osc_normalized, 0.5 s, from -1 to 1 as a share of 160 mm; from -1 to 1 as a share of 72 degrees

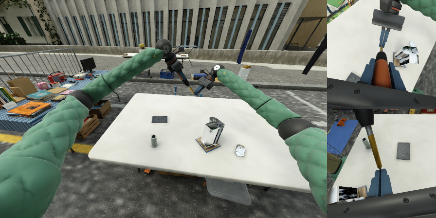R 904 -117 320, -30 64 -71, 91 42 0, 2. L 855 -13 450, 26 -56 -79, -91 -42 0, 30. Base. Camera 155 12 675, 82 12 -56, 14 -99 0

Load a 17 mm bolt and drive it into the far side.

[-0.007, 0.009, 0.022, 0.004, 0.001, -0.001, 1.00, 0.000, 0.000, 0.000, 0.000, 0.000, 0.000, 1.00, 0.000, 0.000, 0.000]
